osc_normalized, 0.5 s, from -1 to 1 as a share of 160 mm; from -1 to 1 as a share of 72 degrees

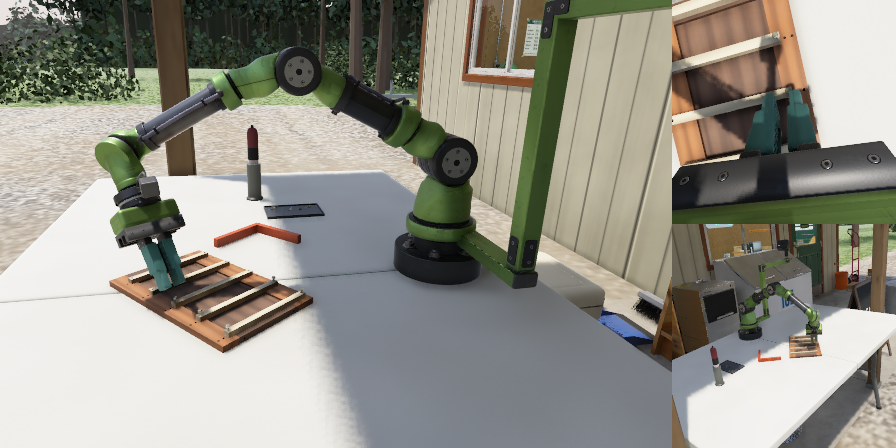R 491 71 49, -31 42 -85, 82 57 -2, 13. Camera 393 787 382, -22 -92 -33, -97 22 2

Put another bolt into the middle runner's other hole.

[-0.139, -0.516, 0.048, -0.091, 0.138, -0.452, 0.78]
